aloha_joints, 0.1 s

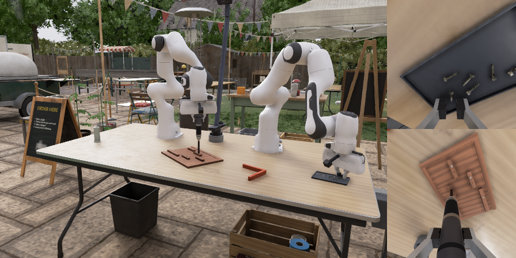R joints 26 4 26 134 -1 43 20, 372 46 214, 0 1 -100, 55 -84 -1, 30. L joints -54 30 2 131 -2 19 89, 378 771 22, 0 0 -100, -64 -77 0, 14. Camera 1811 738 511, -87 -44 -21, -45 89 0
[-0.947, 0.525, 0.029, 2.288, -0.041, 0.334, 1.559, 0.18, 0.461, 0.064, 0.452, 2.333, -0.025, 0.747, 0.352, 0.37]

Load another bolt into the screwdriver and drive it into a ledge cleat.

[-0.945, 0.533, 0.028, 2.286, -0.042, 0.326, 1.558, 0.18, 0.461, 0.069, 0.452, 2.340, -0.032, 0.736, 0.357, 0.00]
